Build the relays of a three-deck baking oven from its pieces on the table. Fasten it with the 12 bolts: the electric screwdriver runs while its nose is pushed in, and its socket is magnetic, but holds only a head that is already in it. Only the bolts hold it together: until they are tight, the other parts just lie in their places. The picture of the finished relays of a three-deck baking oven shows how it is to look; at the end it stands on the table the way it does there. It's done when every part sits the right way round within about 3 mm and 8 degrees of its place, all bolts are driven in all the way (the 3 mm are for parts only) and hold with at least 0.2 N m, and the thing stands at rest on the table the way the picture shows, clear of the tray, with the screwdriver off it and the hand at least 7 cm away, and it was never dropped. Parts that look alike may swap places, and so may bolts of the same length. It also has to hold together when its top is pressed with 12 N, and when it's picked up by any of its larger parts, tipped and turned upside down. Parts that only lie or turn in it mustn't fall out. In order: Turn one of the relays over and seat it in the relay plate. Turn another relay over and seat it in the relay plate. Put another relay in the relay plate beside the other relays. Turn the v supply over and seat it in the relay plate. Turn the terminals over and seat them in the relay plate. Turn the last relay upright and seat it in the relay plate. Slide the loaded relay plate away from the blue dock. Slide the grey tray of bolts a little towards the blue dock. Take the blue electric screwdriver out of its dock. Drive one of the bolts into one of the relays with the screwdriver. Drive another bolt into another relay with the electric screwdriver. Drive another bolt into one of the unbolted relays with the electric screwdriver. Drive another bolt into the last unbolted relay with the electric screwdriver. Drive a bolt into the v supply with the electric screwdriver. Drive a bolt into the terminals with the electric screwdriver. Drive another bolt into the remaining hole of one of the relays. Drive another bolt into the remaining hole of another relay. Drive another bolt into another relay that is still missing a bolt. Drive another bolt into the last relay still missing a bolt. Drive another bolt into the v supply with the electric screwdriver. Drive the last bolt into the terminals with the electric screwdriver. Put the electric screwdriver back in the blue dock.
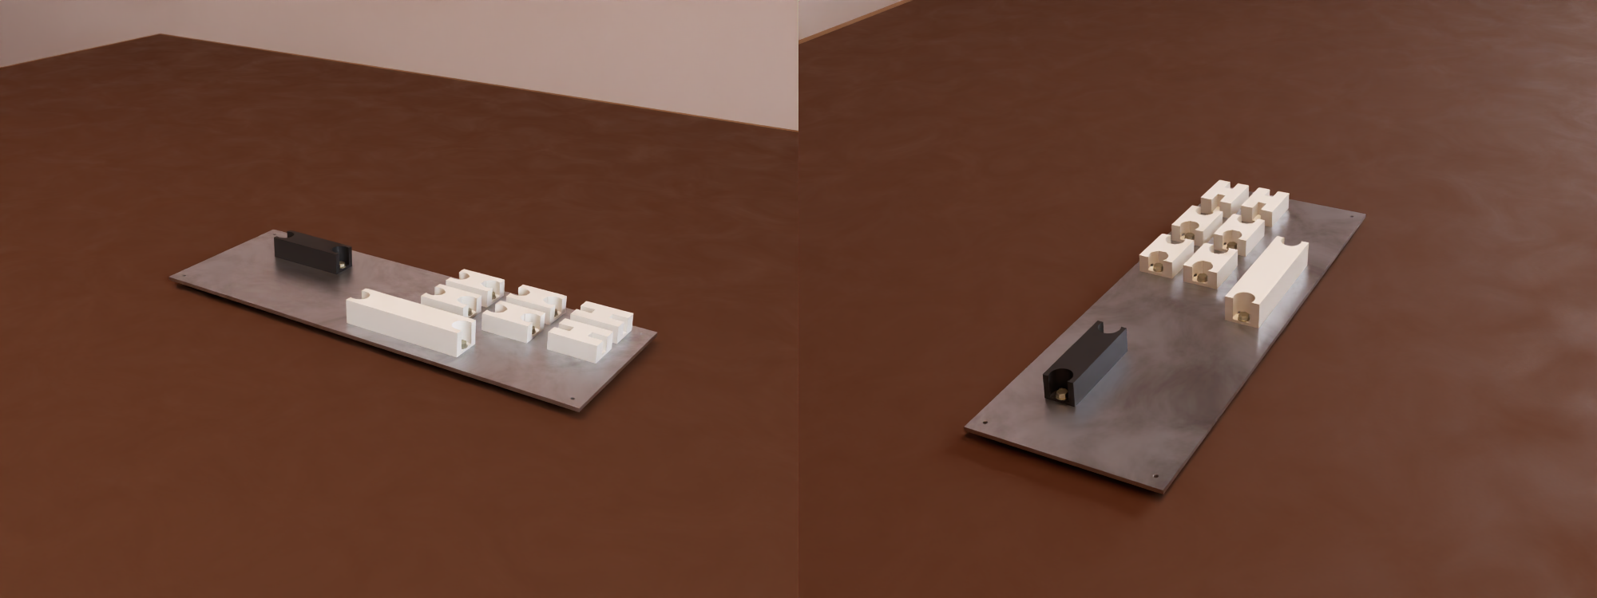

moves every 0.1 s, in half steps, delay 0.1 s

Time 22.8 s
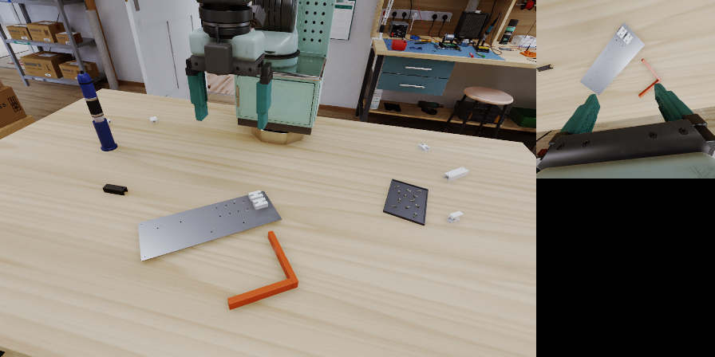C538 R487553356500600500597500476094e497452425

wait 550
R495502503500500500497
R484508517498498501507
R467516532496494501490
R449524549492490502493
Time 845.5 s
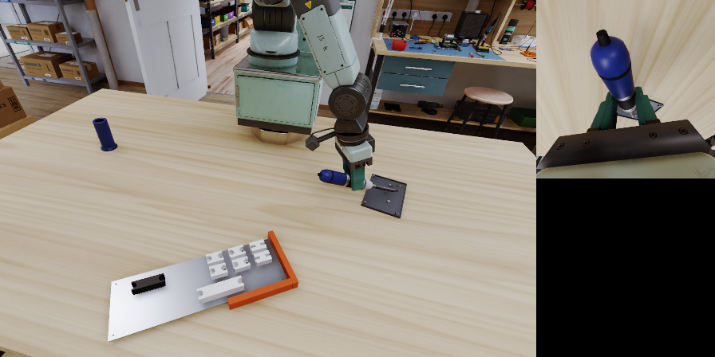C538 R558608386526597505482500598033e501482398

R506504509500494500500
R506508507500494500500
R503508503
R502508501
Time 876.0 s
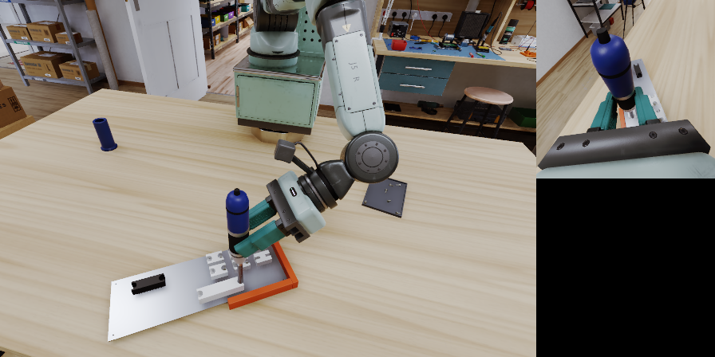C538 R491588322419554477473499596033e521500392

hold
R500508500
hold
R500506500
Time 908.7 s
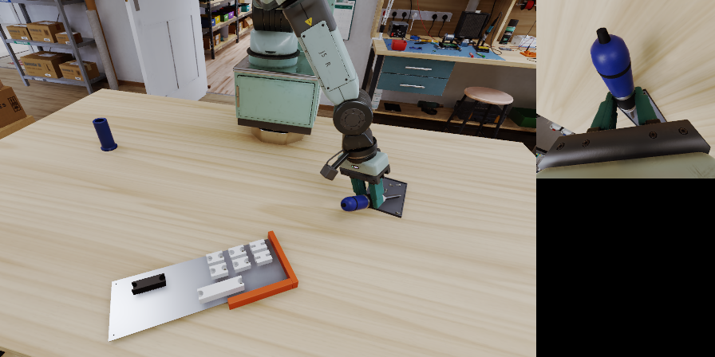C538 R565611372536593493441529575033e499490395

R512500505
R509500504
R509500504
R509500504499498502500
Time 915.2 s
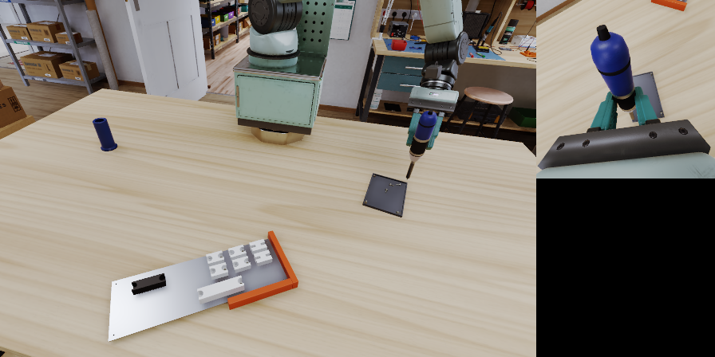C538 R593584393473575440412506547033e560472427

R524488529473502524500
R519490526476502519500
R516492521481502513500
R510494514488502509500
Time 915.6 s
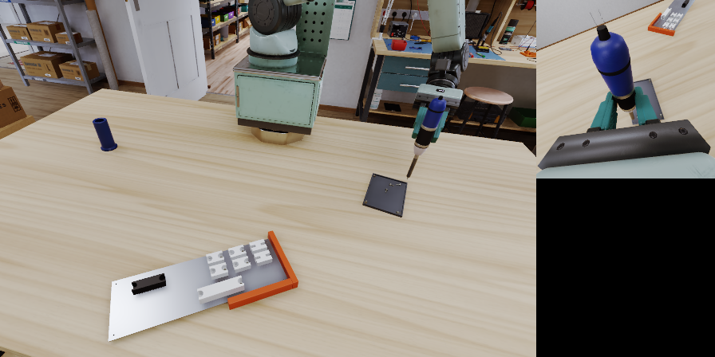C538 R598581398462558428412501548033e573479436

hold
R501500502
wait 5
R500498500498500501500
hold
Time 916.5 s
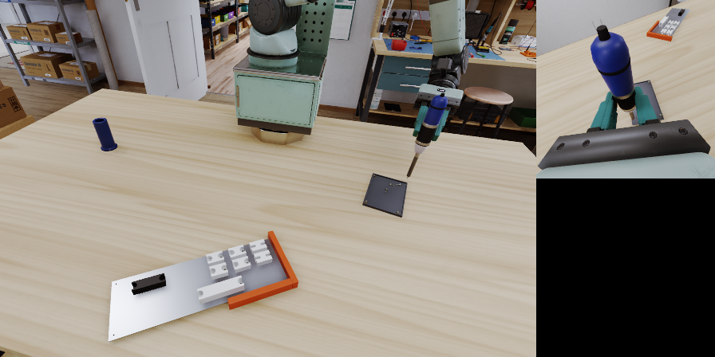C538 R599581400460554426412500548033e576482438

hold
hold
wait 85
R489498497500502500500
R471498493500506500500
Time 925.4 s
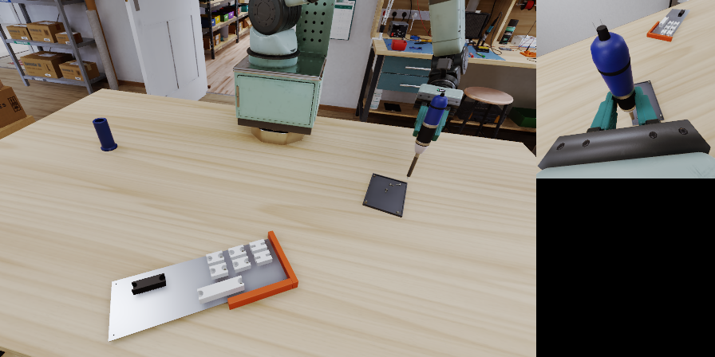C538 R599581400460554426412501548033e576482438

R445498488500510500500
R423496481500514500500
R409494477499518502500
R403496478499520502500
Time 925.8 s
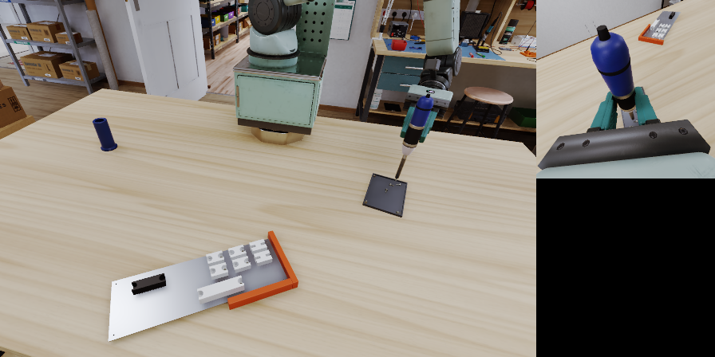C538 R587581397455554429416501554033e572479435

R399496477498522501500
R399496477500522500500e458482468
R401496477501520502500
R403494476499520502500
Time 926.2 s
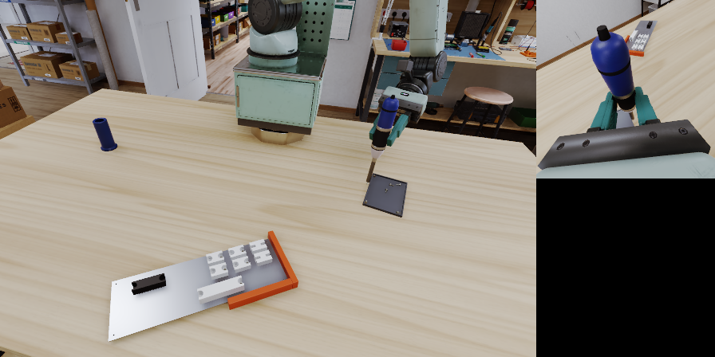C538 R565580392444554437426501567033e564474429

R402494473498520501500
R404496468500520500500
R403496462500520500500
R407496461499518502500
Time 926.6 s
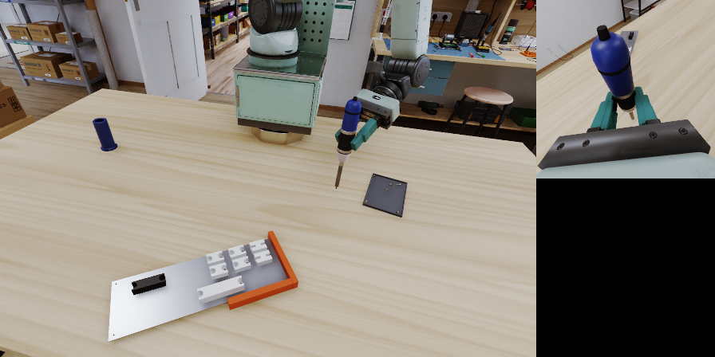C538 R544579385435553446437501577033e555471423

R406494459499520502500
R410494456500520500500
R412494451500518500500
R411496447498518501500
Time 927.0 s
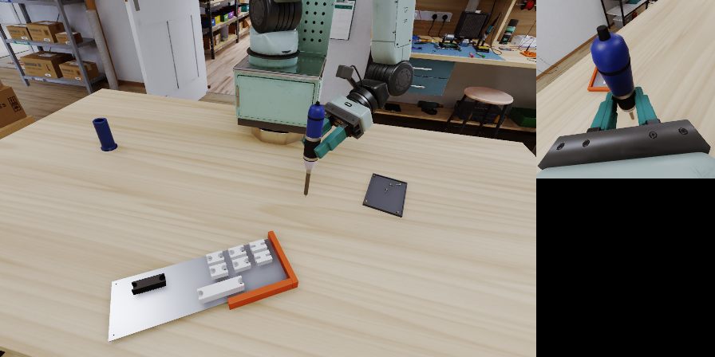C538 R523579376427553456449500586033e545470417

R415496446499518502500
R417494444501518502500
R418494441500518500500
R419496439498518501500
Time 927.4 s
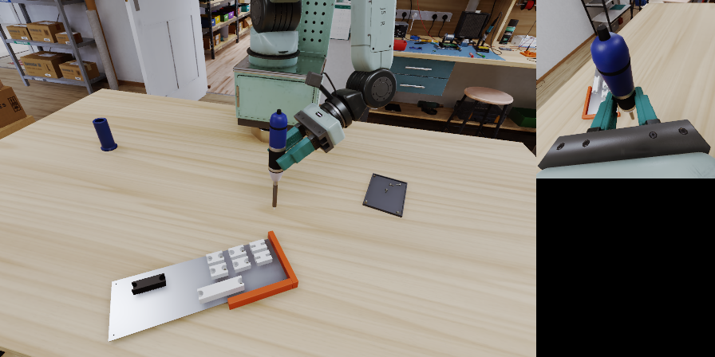C538 R504578364422552467461500592033e535472410

R423496438498516501500
R423494438499516502500
R425496437499516502500
R423496436500516500500
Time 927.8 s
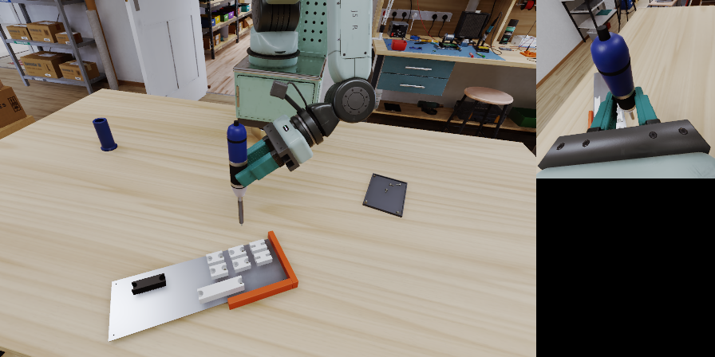C538 R487577350418552478474501597033e525477404

R424496433500516500500
R425498435499516502500
R427498435499516502500
R427496435498516501500
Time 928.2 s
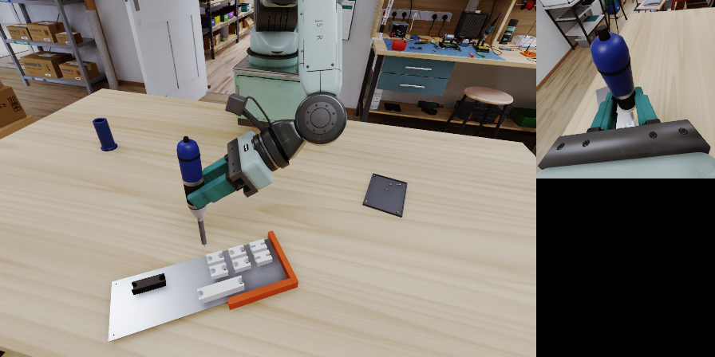C538 R470577336415552489487500599033e516486397

R437504444498514501500
R456518460500508500500
R479520477501504502500
R495508491
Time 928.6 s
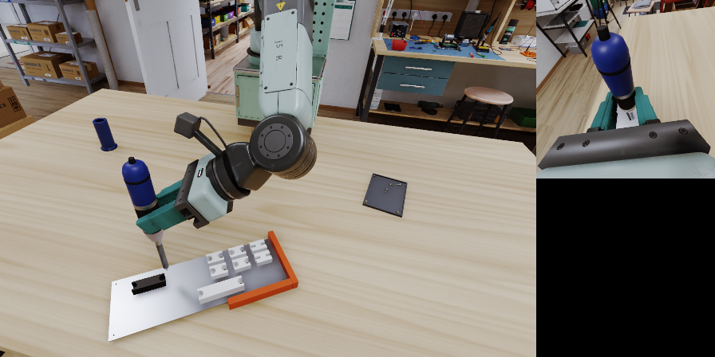C538 R456579324415552498498500600033e507499391

hold
hold
hold
R500498500
hold
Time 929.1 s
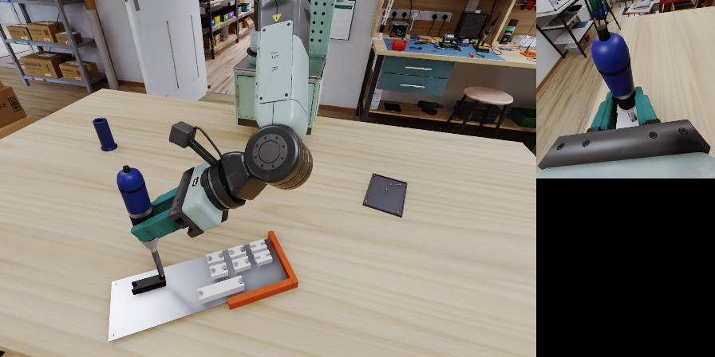C538 R456580323414551498498500600033e507502390

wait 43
R500500500
R501504502
R501508502
R498510501
R498510501
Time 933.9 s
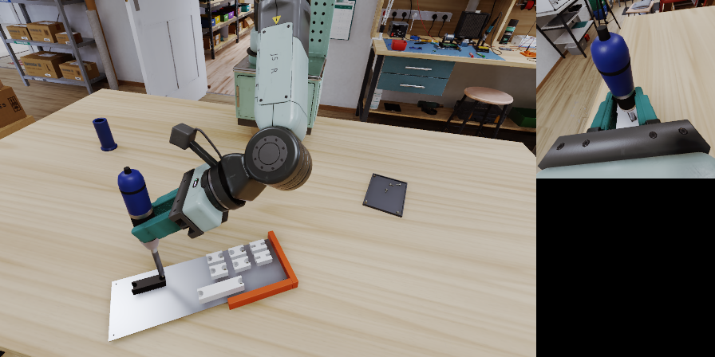C538 R456581323414551498498500600033e507502390

R499510502
R501508502
R500506500
R502504499
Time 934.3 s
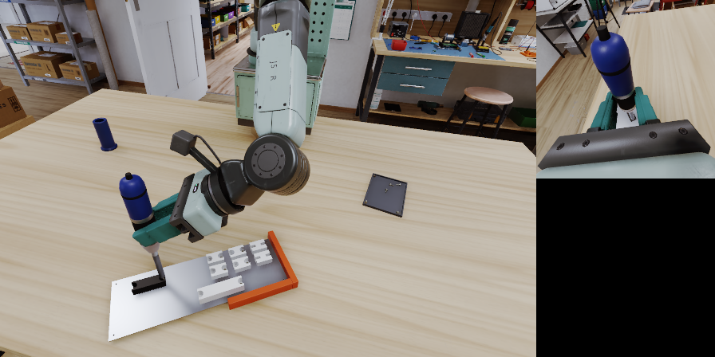C538 R455584324414551498498500600033e507504390

R500504500
R500504500
R500504500
R500504500
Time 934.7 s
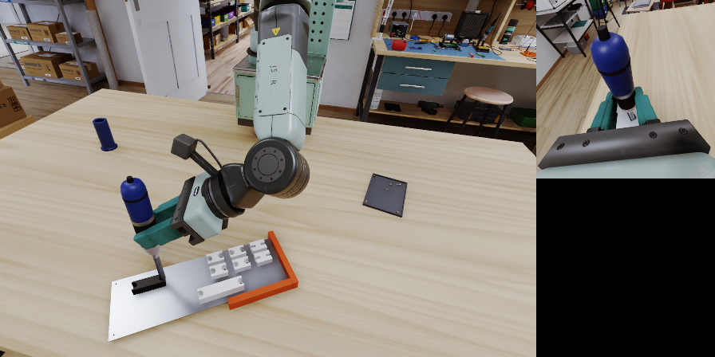C538 R455585323414551498498500600033e507505389

R500506500
R500506500
hold
hold
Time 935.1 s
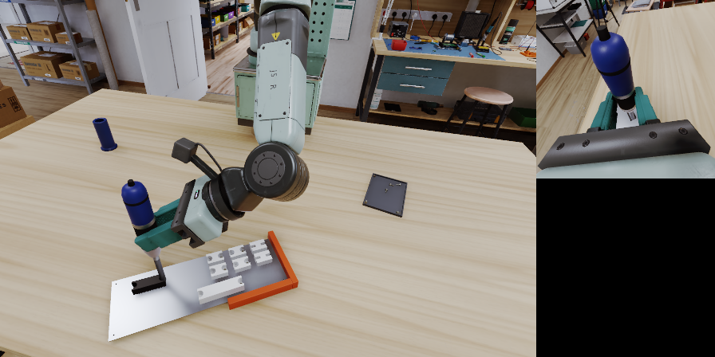C538 R455586323414551498498500600033e507506389

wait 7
R500500500
R500504500
R500506500
R500508500
R500508500
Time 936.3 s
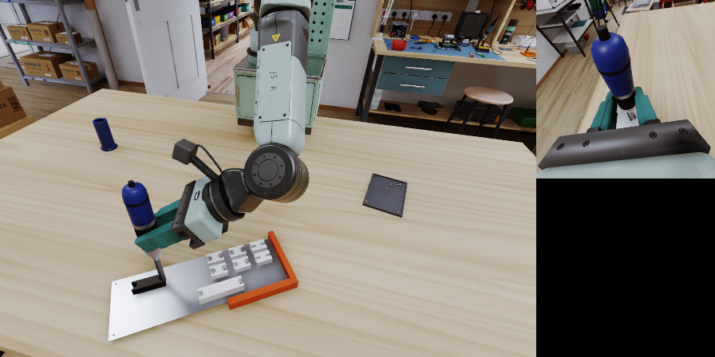C538 R455587323414551498498500600033e507507389

R500508500
hold
hold
hold
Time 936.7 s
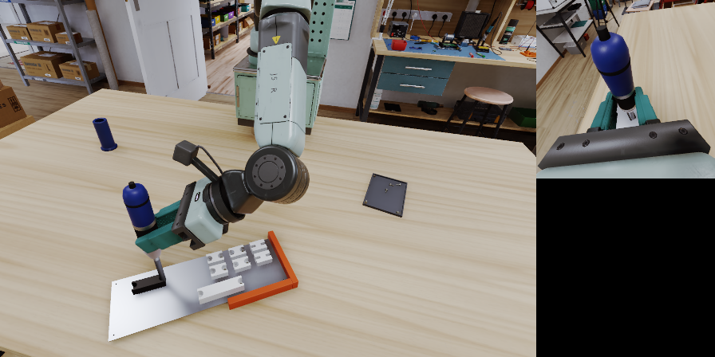C538 R455587323414551498498500600033e507507389

R500508500
hold
hold
hold
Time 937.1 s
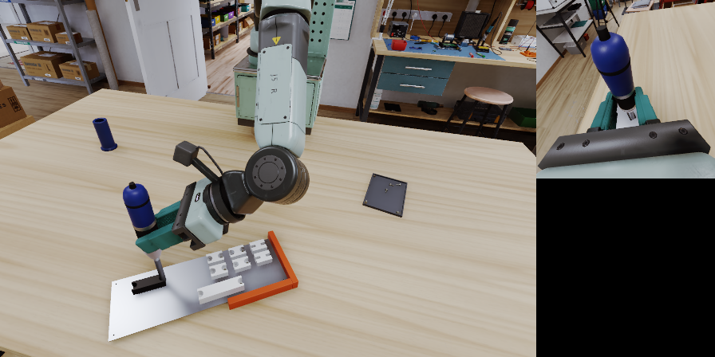C538 R455587323414551498498500600033e507507389

hold
hold
hold
R500508500
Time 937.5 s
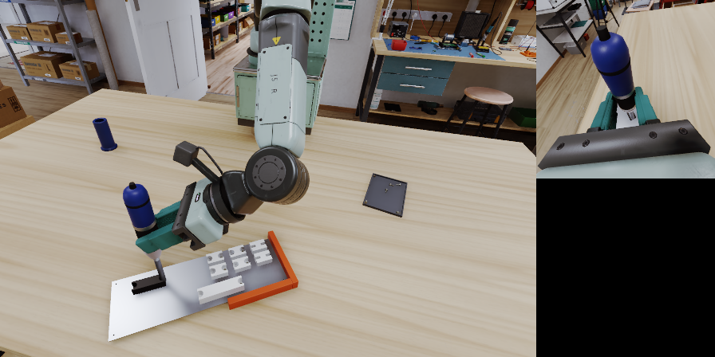C538 R455587323414551498498500600033e508507389

Re489502499
hold
hold
hold
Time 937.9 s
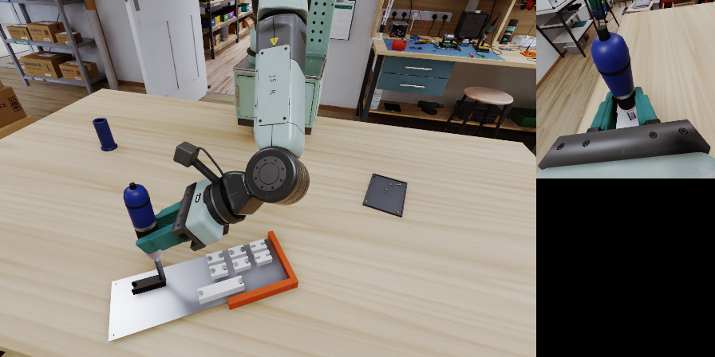C538 R455588323414551498498500600033e506507389

R498508501
hold
hold
hold
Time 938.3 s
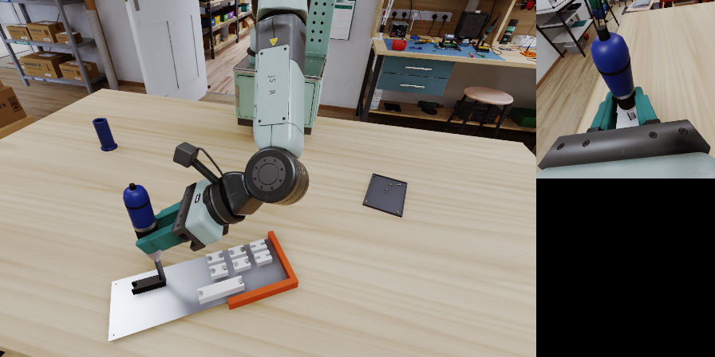C538 R455588323414551498498500600033e506508389

hold
hold
hold
R500508500
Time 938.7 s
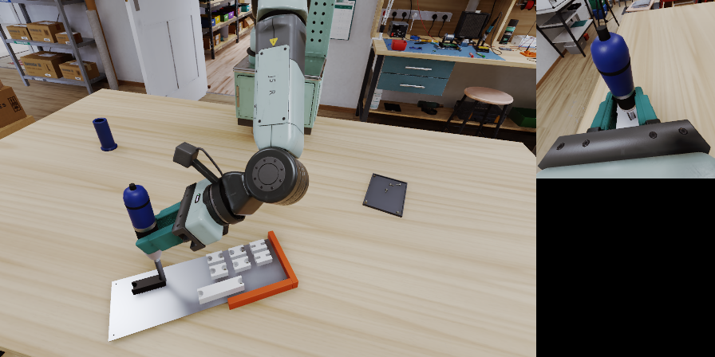C538 R455588323414551498498500600033e506508389

hold
hold
hold
hold
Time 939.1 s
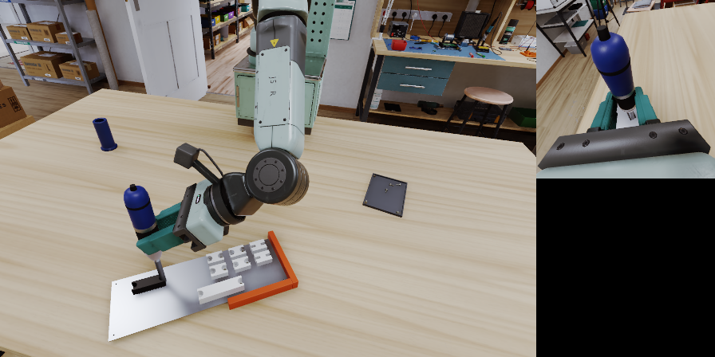C538 R455588323414551498497500600033e506508389

hold
hold
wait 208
R502502501496500501500
R507496502495500503500
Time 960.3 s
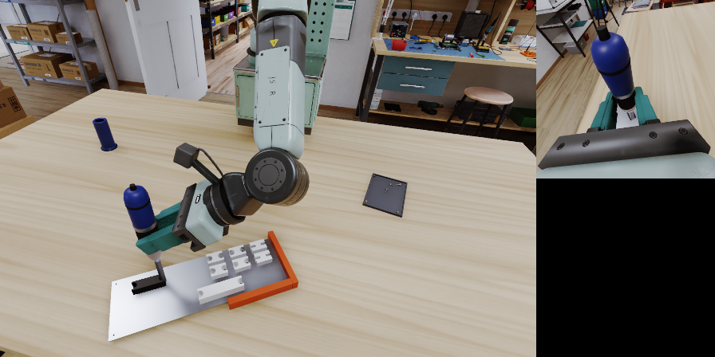C538 R455588323414551498498500600033e506508389

R516496506493500512500
R528500511490500523500
R535502514487500528500
R537504515487500530500
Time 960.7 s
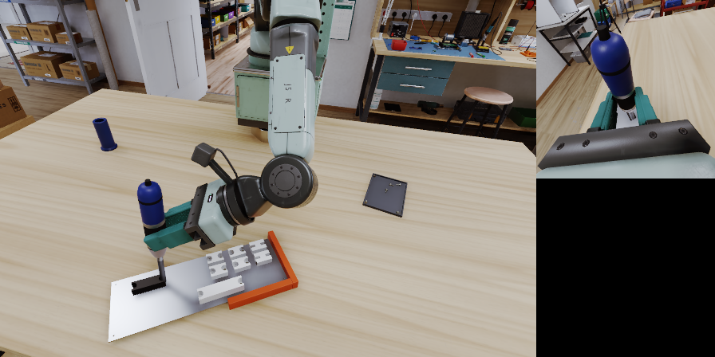C538 R459587325409541496498505600033e512509389

R537506515488502532500
R537508515488502532500
R534508512491500527500
R529504509493498520500
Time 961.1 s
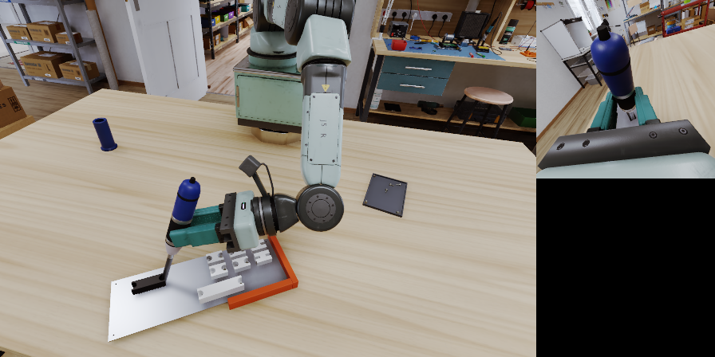C538 R466589328402517493496515599033e524520389

R525490508495500514500
R524474506498500509500
R538470511494504502500
R557476518486510493500
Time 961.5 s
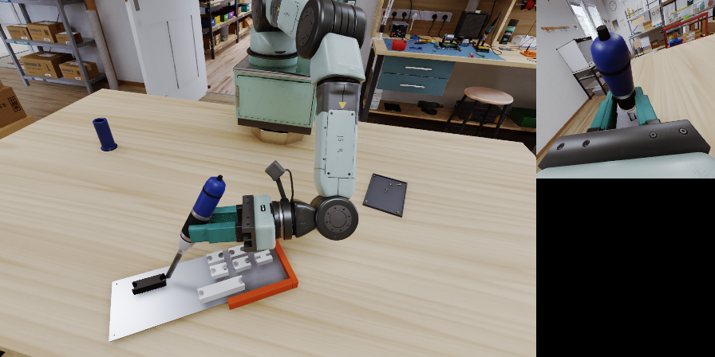C538 R472587330400505492493518598033e529524390

R570486523479516485500
R577494523476516481500
R575498524476516480500
R575500524477516475500
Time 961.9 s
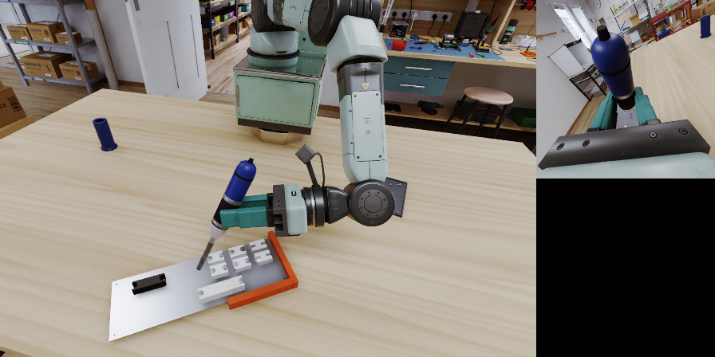C538 R487584334401514500505531595033e535518392

R570500523478514473500
R568500521480514472500
R566500524484512471500
R564500529486512471500
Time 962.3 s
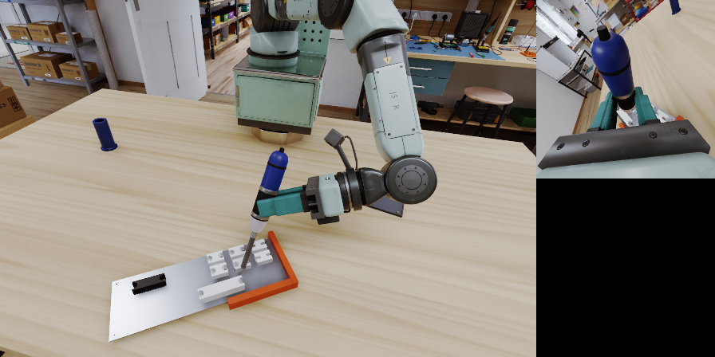C538 R502584340406534507522544587033e538510394

R561500533485510469500
R558502538487510466500
R553504544489508468500
R552504548491508465500
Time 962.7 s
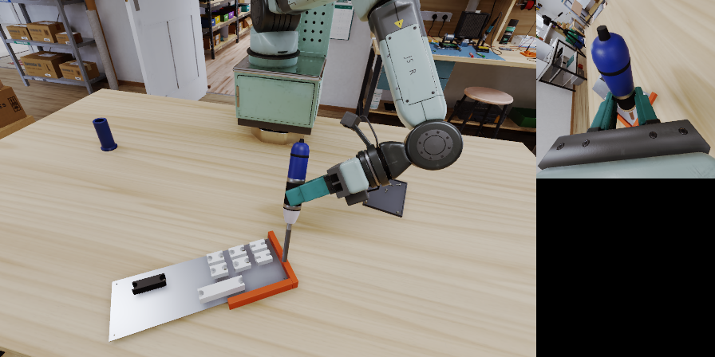C538 R515585347418556509539545580033e538498397

R549506551493506465500e472436520
R546506554495504464500
R544508557495502466500
R545510560496502464500
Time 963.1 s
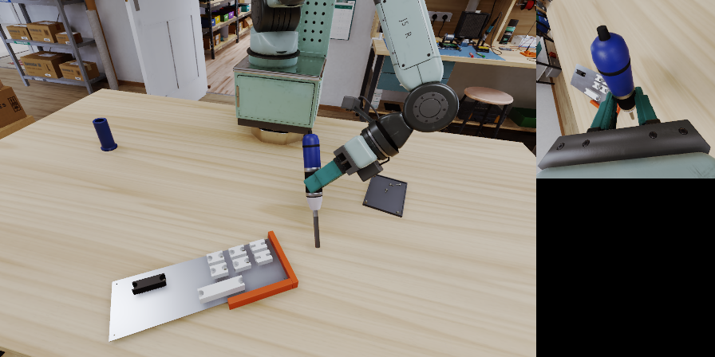C538 R526587358436576507554538576033e533484402

R539512562499500465500
R539512568499498465500
R538514571501498465500
R538514571503498464500
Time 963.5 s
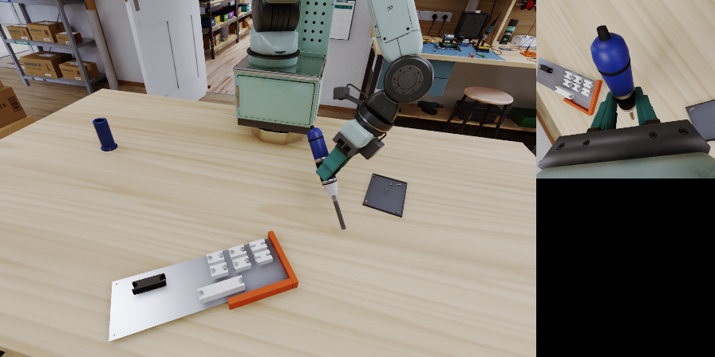C538 R535590372458591505562524575033e527472408

R536516573503496464500
R534516574503494464500
R536518573505492465500
R538520571505490465500
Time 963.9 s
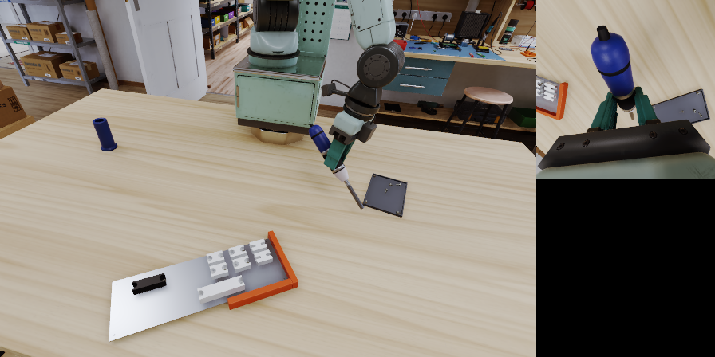C538 R543594388484599506564506577033e521465412

R537522567505490465500
R537524567506490467500
R538526566508488467500
R539526560508488467500
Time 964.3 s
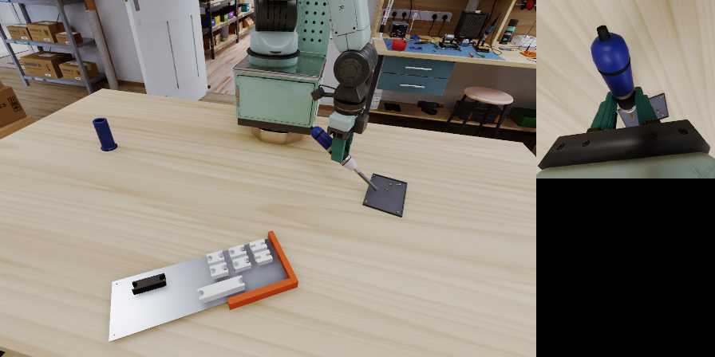C538 R551599403510599509557487581033e515466410

R532532551507490471500
R524536535505492480500
R513528519503494489500
R506510507
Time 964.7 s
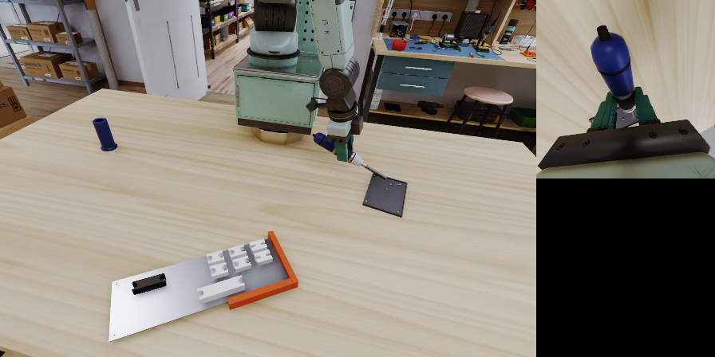C538 R558606414529595515546473584033e512474403

hold
hold
hold
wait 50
R499500496
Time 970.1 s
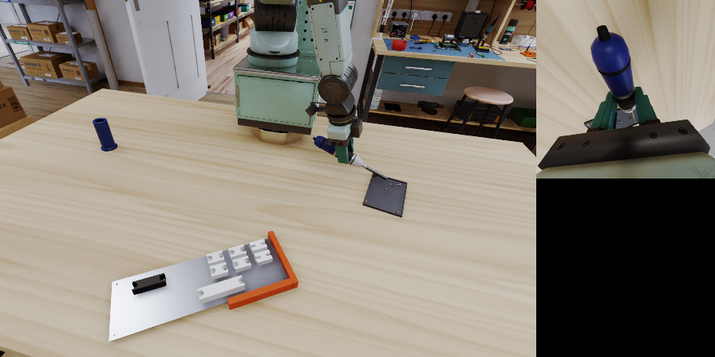C538 R559607415530594516545471585033e512476402

R500504485500496500500
R503506481500494500500
R503508487
R503508495
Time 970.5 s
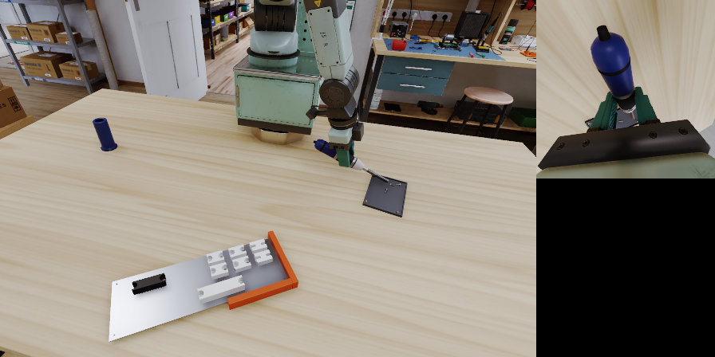C538 R559609412530594517542471586033e510478401

R502510499
R502508499
R504502499
R504500499
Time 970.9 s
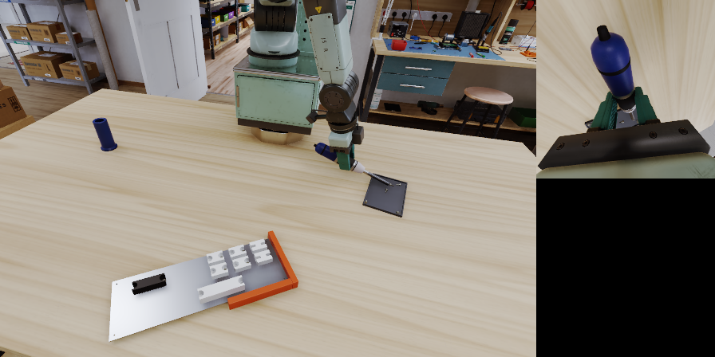C538 R560611412531594516542471586033e511480400

R504500499
R504500499
R504500499
R504500499
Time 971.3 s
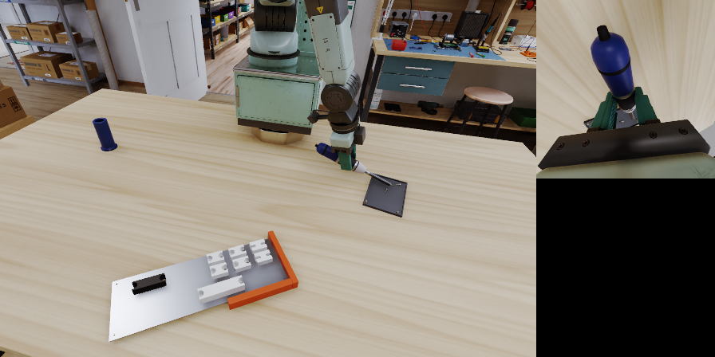C538 R561610412531594516542471586033e512480400

R507500496
R509500495
R509500495
R509500494
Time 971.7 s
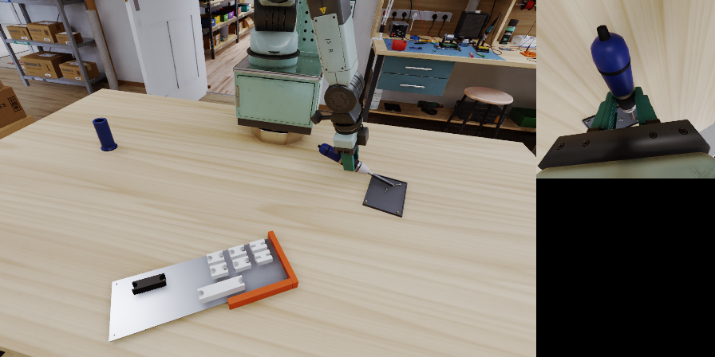C538 R563610411530594516542471586033e512480399

R511500493
R511502493
R511502493
R509500494
